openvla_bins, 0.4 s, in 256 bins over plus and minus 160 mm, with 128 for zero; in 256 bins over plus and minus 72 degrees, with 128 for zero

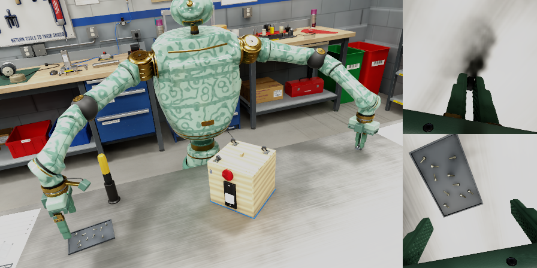R -408 271 897, 9 88 46, 26 43 -86, 105. L 716 47 1309, 9 89 46, 59 32 -74, 10. Base. Camera 730, -9 -88 -46

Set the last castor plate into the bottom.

128 128 128 128 128 128 243 107 105 102 129 138 133 0 128 128 128
